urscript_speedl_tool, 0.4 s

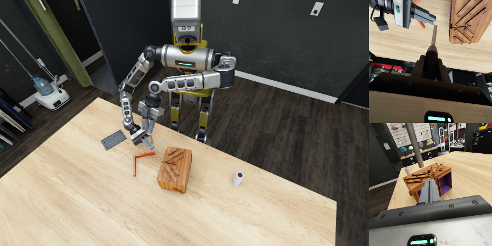R -209 833 505, 71 9 -70, -71 0 -71, 2. L -197 660 496, -29 85 -43, 83 0 -56, 29. Base. Camera 1000, -3 78 62, 100 3 0

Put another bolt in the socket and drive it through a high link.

speedl(in_tool([0.000, 0.000, 0.000, 0.00, 0.00, 0.00]), a=5) # right
rq_move(255) # right
speedl(in_tool([0.008, -0.008, 0.026, 0.00, 0.00, 0.01]), a=5) # left
rq_move(210) # left
set_base([0.000, 0.000, 0.000])
